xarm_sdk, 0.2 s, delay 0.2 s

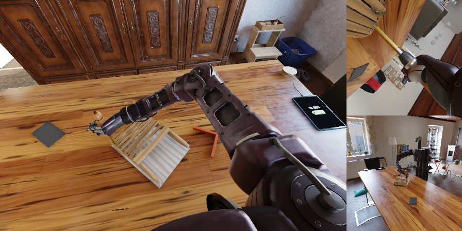R 541 109 194, 65 76 -10, -76 62 -19, 0, tips 16 59 94, 18 64 105, 4 35 101, -10 50 101, -22 75 91. Base. Head -24 53. Camera 120 -32 688, 55 -24 -80, -41 -91 0
arm.set_servo_cartesian([541.4, 109.5, 194.3, -118.7, 77.6, -68.7])
arm.set_gripper_position(0)
arm.move_thumb(16.2, 59.4, 94.2)
arm.move_index(17.7, 63.6, 105.3)
arm.move_middle(4.2, 35.1, 101.2)
arm.move_ring(-10.0, 50.1, 100.7)
arm.move_little(-21.7, 75.3, 91.4)
base.move(0.0, 0.0, 0.0)
head.move(-24.0, 53.1)

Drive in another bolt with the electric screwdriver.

arm.set_servo_cartesian([538.7, 108.0, 194.7, -119.6, 77.5, -69.6])
arm.move_thumb(18.8, 80.3, 76.2)
arm.move_index(17.4, 54.6, 104.4)
arm.move_middle(4.2, 31.0, 99.0)
arm.move_ring(-10.2, 50.1, 100.7)
arm.move_little(-21.7, 77.3, 90.4)
base.move(-0.1, 0.0, 0.0)
